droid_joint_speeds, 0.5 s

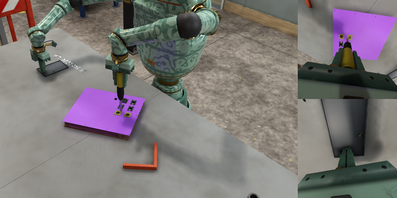R joints 74 58 -89 68 -117 79 163, 515 -467 15, 0 0 -100, -10 99 0, 2. L joints 122 24 -121 109 127 -76 120, 445 101 196, -1 0 -100, 41 -91 0, 30. Torso joints 300. Base. Camera 1139 922 972, -57 -53 -63, -71 71 4

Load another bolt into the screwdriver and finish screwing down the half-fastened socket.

[0.01, 0.00, 0.00, 0.01, 0.00, 0.01, 0.00, 1.00, 0.00, 0.00, 0.00, 0.00, -0.01, 0.01, 0.00, 0.82, 0.000, 0.000, 0.000, 0.000]
